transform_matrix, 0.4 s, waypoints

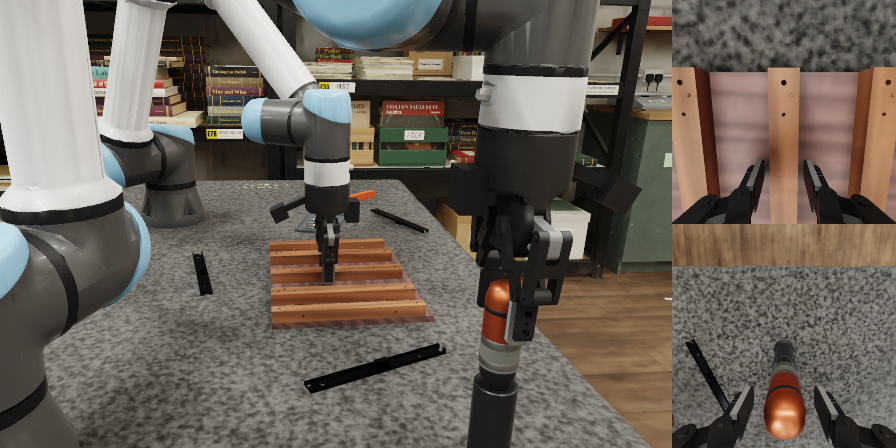R 521 -444 181, -1 0 -100, 0 -100 0, 62. L 404 12 35, 0 0 -100, -4 100 0, 42. Camera 337 -841 379, 9 95 -30, 100 -9 1
right matrix: 1.000 0.000 -0.014 0.521 0.000 -1.000 -0.004 -0.444 -0.014 0.004 -1.000 0.181; gripper: 0.062
left matrix: -0.999 -0.037 0.002 0.404 -0.037 0.999 -0.001 0.012 -0.002 -0.001 -1.000 0.035; gripper: 0.042

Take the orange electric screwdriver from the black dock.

right matrix: 1.000 0.000 -0.010 0.521 0.000 -1.000 -0.006 -0.444 -0.010 0.006 -1.000 0.161
left matrix: -0.999 -0.037 0.004 0.404 -0.037 0.999 -0.001 0.012 -0.004 -0.002 -1.000 0.035
